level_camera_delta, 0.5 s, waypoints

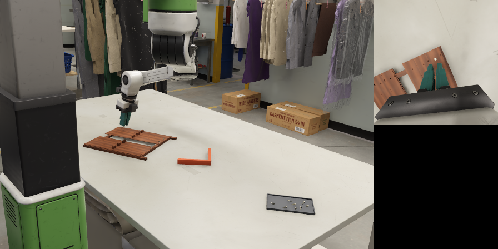R -279 597 1795, -20 97 16, 63 0 78, 10. Base. Camera 644, 1 32 95, 100 -3 0

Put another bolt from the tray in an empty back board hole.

R585478402493562496500 B500500500
